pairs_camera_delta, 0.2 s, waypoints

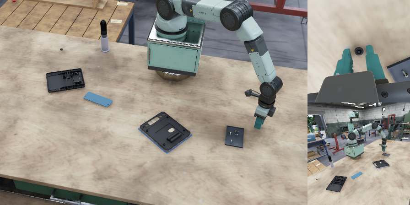R 476 95 1689, -3 72 69, -53 57 -62, 26. Camera 1249, 3 -72 -69

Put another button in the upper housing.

position x=+0 y=+4 z=+4 rotation rx=+0.0 ry=-0.9 rz=-1.0 grip=+3
